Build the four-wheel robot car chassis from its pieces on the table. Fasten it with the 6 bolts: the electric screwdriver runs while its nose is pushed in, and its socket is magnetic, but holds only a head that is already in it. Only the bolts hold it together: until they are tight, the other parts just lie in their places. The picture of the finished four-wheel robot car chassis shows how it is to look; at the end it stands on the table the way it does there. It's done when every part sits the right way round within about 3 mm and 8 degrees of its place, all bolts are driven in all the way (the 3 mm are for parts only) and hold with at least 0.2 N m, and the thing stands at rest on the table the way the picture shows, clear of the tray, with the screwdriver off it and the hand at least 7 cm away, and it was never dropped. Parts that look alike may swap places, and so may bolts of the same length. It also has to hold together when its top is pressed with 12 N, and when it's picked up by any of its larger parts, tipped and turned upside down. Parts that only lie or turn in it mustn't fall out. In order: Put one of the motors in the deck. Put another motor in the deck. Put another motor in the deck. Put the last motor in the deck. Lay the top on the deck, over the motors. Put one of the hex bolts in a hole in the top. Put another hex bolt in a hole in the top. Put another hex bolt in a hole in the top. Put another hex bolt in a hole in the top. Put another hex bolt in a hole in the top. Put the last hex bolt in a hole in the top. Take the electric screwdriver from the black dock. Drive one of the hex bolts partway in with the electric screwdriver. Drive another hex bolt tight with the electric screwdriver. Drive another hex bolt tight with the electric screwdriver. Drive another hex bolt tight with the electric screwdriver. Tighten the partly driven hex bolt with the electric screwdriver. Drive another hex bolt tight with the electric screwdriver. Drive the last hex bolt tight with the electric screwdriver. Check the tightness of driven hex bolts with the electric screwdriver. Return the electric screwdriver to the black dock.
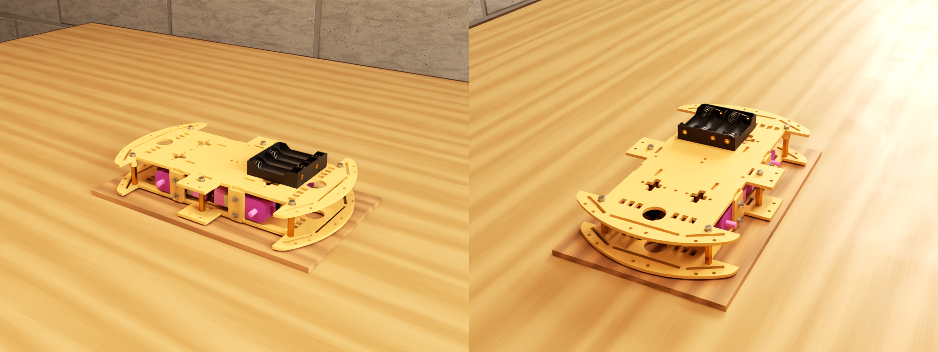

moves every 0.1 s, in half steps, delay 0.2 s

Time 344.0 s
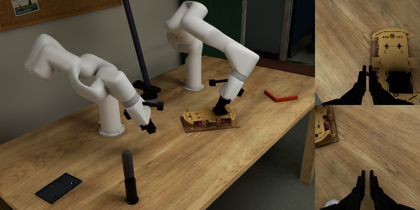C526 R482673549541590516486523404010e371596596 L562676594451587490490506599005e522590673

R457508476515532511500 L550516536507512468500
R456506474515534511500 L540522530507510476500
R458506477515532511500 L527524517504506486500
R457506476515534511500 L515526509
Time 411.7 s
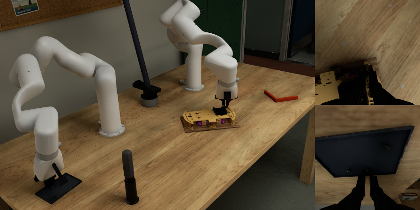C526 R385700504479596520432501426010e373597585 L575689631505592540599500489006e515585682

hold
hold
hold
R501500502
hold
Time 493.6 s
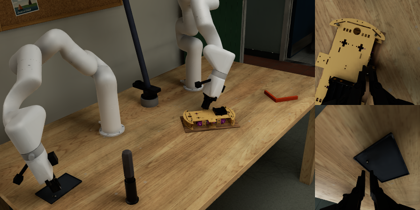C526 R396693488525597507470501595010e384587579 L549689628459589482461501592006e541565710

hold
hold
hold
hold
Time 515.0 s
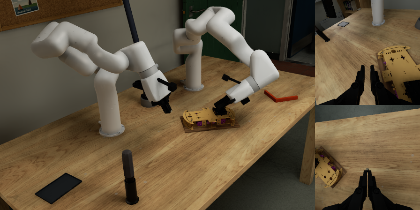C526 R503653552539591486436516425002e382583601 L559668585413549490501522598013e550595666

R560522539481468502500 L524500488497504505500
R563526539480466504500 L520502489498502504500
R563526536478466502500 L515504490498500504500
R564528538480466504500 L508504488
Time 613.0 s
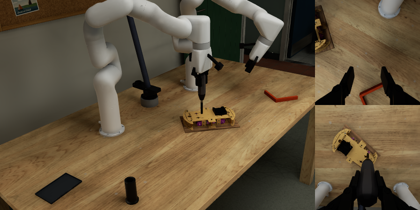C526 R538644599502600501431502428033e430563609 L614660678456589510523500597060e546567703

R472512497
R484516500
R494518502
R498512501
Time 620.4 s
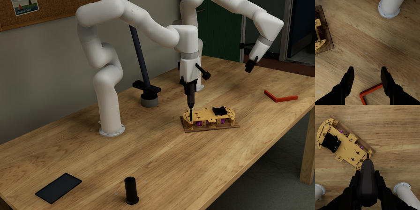C526 R529654599501600501429501429033e426564611 L614660678456589510523500597060e546567703

R497512500
hold
hold
R496510501
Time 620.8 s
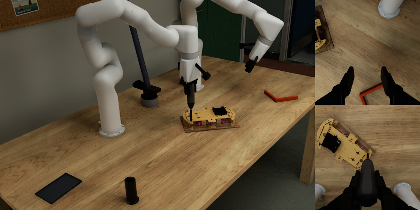C526 R529654599501600501429502429033e426564610 L614660678456589510523500597060e546567703

hold
R496512501
hold
hold
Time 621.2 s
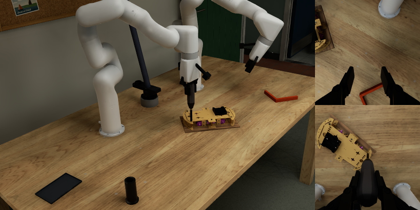C526 R529654599501600501429501429033e426564611 L614660678456589510523500597060e546567703

R494512499
hold
hold
hold
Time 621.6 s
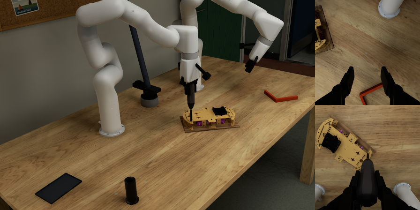C526 R529654599501600501429501429033e426564611 L614660678456589510523500597060e546567703

R496512501
hold
hold
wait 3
Re505500509
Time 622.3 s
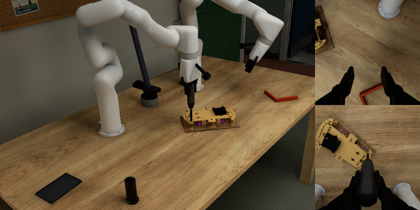C526 R529654599501600501429501429033e426564611 L614660678456589510523500597060e546567703

hold
R496512501
hold
hold
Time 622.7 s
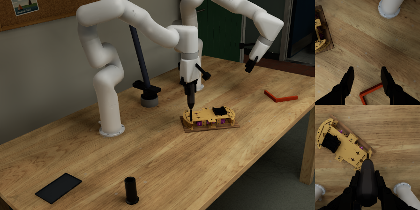C526 R529654599501600501429501429033e426564612 L614660678456589510523500597060e546567703

R497506500
R499500498501498502500
R502496499
R500496500500498500500
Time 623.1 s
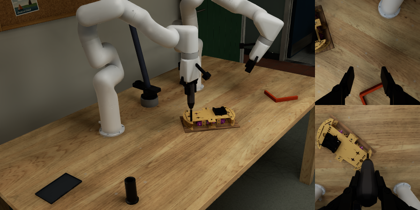C526 R529654599501600501429501429033e426564612 L614660678456589510523500597060e546567703

R501496502500496500500
R501496502500494500500
R501494502500496500500
R500492500
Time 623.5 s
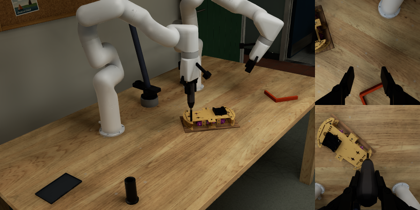C526 R529653599500600501432501427033e427564612 L614660678456589510523500597060e546567703

R500492500502498499500
R502490499
R500492500500498500500
R497494500500496500500
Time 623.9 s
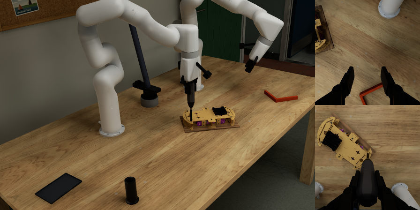C526 R529653599501600501433501426033e426564612 L614660678456589510523500597060e546567703

R500494500
R502492499500498500500
hold
hold
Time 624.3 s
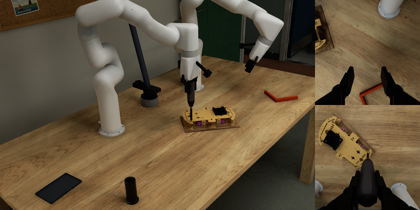C526 R529651599501600502434502425033e426564612 L614660678456589510523500597060e546567703

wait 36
R500488500
R498474501
R500462516
R498462535500502500500
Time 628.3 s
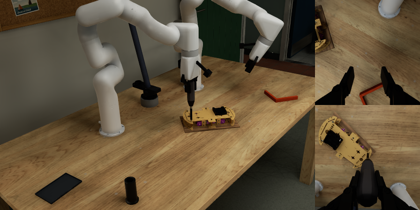C526 R529650599500600502434501425033e425564612 L614660678456589510523500597060e546567703

R494474562498504501500
R491484580500506500500
R490496583500506500500
R492500569500506500500
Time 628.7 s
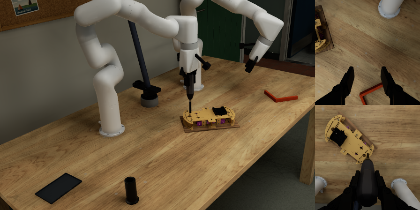C526 R528644606501600501433501426033e423564613 L614660678456589510523500597060e546567703

R495504553500506500500
R496508539
R497514525
R499518511
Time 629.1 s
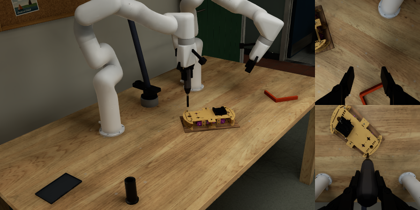C526 R527644622501600501429501429033e421565615 L614660678456589510523500597060e546567703

R500516503
R498512501
R501508502
R500506500
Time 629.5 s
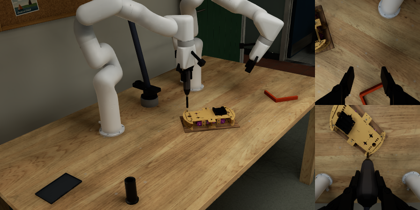C526 R526648624501600501429501429033e422565614 L614660678456589510523500597060e546567703

hold
hold
hold
hold
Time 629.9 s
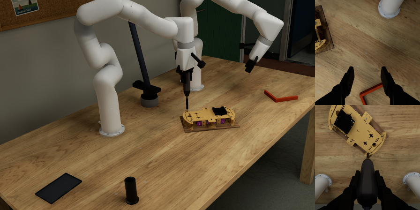C526 R526649624501600501429501429033e422564614 L614660678456589510523500597060e546567703

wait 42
R500502500
R500508500
R497512500
R497510500
R500508500
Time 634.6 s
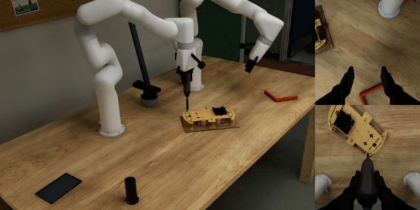C526 R526651624501600501429501429033e422564614 L614660678456589510523500597060e546567703

R501512502
R500514500
R497510500
R497510500
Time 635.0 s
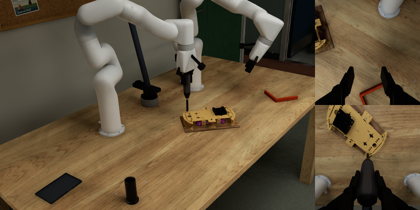C526 R526652625501600501430501429033e423564614 L614660678456589510523500597060e546567703

R497508500
R497506500
R494508499
R496510501
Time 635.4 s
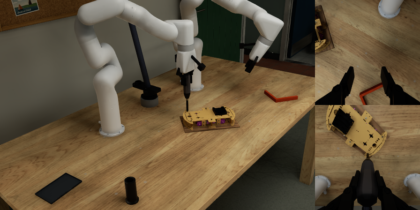C526 R526653624501600501430501429033e423564614 L614660678456589510523500597060e546567703

R497510500
R497510500
R496510501
R496512501
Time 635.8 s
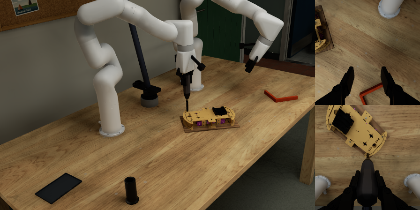C526 R526653624501600501430501429033e423564614 L614660678456589510523500597060e546567703

hold
R494510499
hold
R496510498
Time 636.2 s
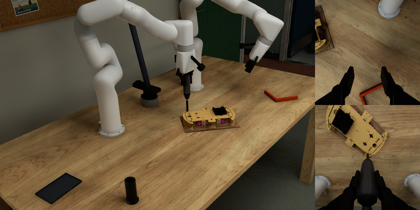C526 R526653624501600500430501429033e422564614 L614660678456589510523500597060e546567703

R496512498
hold
R497512500
hold
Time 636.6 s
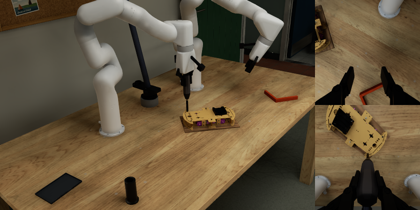C526 R526653624502600501430502429033e422564614 L614660678456589510523500597060e546567703

hold
hold
hold
R496512501
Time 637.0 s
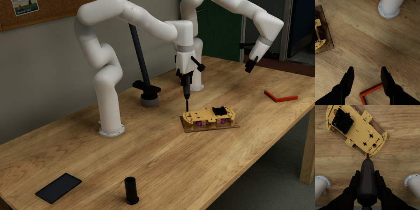C526 R526654624501600501430501429033e423564614 L614660678456589510523500597060e546567703

hold
R494510499
R494510499
R494512499
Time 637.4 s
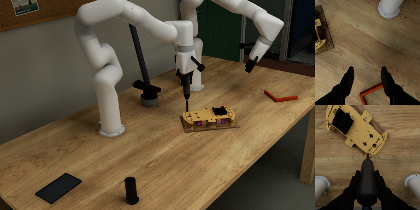C526 R526654624501600501430501429033e422564614 L614660678456589510523500597060e546567703

R496512498
hold
hold
R497512500
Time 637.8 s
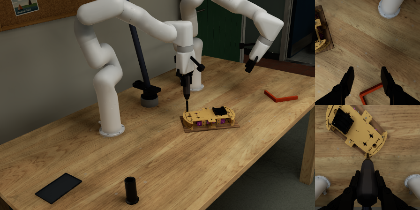C526 R526654624502600501430502429033e422564614 L614660678456589510523500597060e546567703

hold
hold
hold
hold
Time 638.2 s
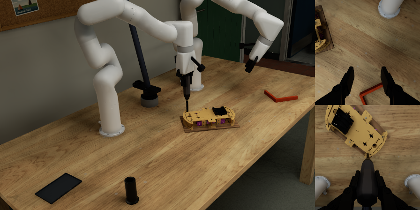C526 R526654624501600501430502429033e423564614 L614660678456589510523500597060e546567703

hold
hold
R494512499
hold
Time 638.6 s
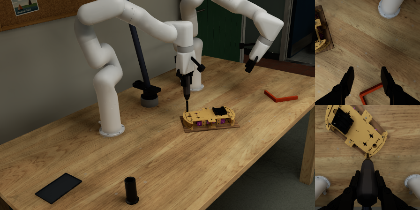C526 R526654624501600501430501428033e423564614 L614660678456589510523500597060e546567703

hold
hold
hold
hold
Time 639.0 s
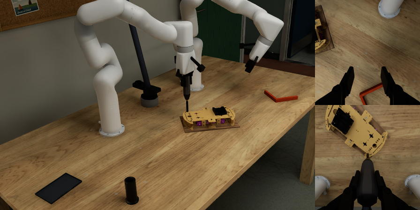C526 R526654624502600501430502429033e422564614 L614660678456589510523500597060e546567703

hold
hold
hold
R497510500
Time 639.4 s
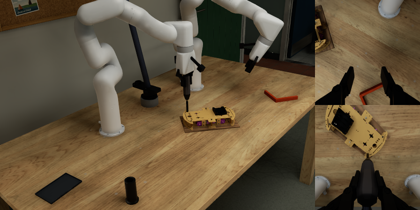C526 R526654624502600501430502429033e422564614 L614660678456589510523500597060e546567703

R497504500
R500498500
R500494500501498502500
R500494500501496502500
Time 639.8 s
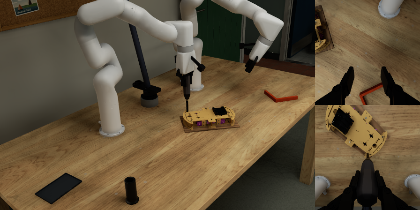C526 R526653624501600501430501429033e423564614 L614660678456589510523500597060e546567703

R500494500500496500500
R501492502500496500500
hold
R500490500501498502500
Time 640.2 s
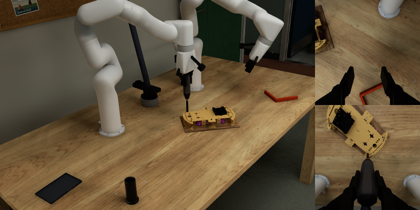C526 R526653624501600501431501427033e422564614 L614660678456589510523500597060e546567703

R500492500500496500500
R500494500
R500494500500498500500
R500494500500498500500
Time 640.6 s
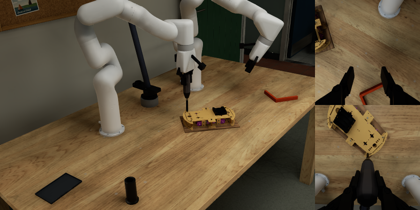C526 R526652624501600501433501426033e422564614 L614660678456589510523500597060e546567703

R502492499500498500500
R500494500500498500500
hold
R500498500
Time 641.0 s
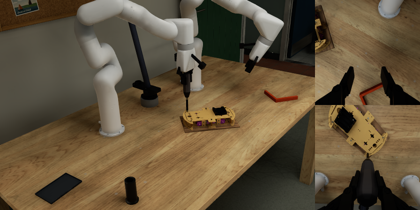C526 R526651624501600501434501425033e422564614 L614660678456589510523500597060e546567703

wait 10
R500492500
R500480500
R507468502
R524464504
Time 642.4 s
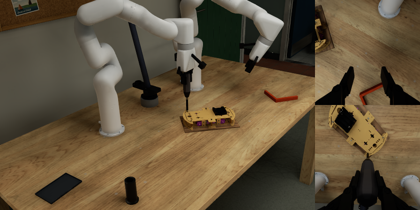C526 R526651624500600501434501425033e422564614 L614660678456589510523500597060e546567703

R545468507500504500500
R568478514500506500500
R578490516500506500500
R574500514500506500500
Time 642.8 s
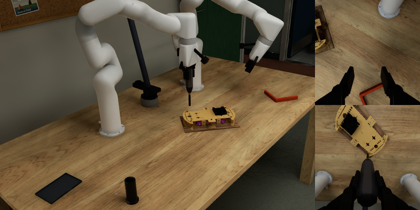C526 R533644625501600501433501426033e430564612 L614660678456589510523500597060e546567703

R563502510502506499500
R546506509
R533512506500502500500
R517516504
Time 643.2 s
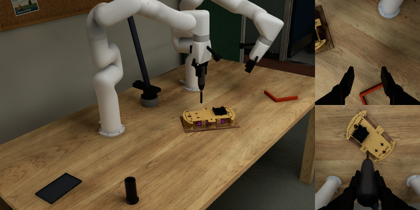C526 R546644628500600501430501429033e442564609 L614660678456589510523500597060e546567703

R507518502
R503514500
R500512500
R500506500
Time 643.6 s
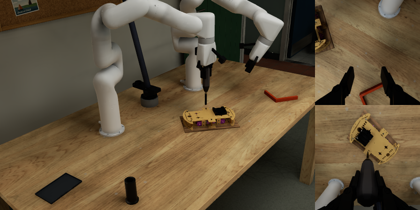C526 R551648629500600501429501429033e448565607 L614660678456589510523500597060e546567703

R500502500
R500500500
hold
hold
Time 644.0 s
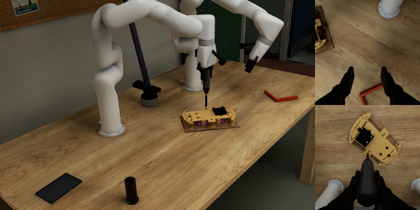C526 R551649629500600501429501429033e448565607 L614660678456589510523500597060e546567703

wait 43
R499502498
R499508498
R499512498
R500512500
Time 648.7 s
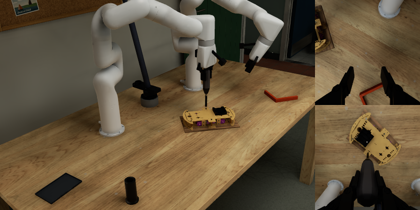C526 R551650629500600501429501429033e448565607 L614660678456589510523500597060e546567703

R500512500
R500512500
R499510498
R497510500
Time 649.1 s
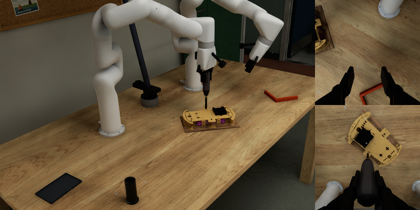C526 R551652629500600501429501429033e449565606 L614660678456589510523500597060e546567703

R497510500
R497510500
hold
R494510499
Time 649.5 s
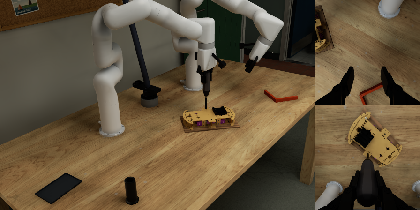C526 R551653629500600501429501429033e449565606 L614660678456589510523500597060e546567703

hold
hold
R497512500
hold
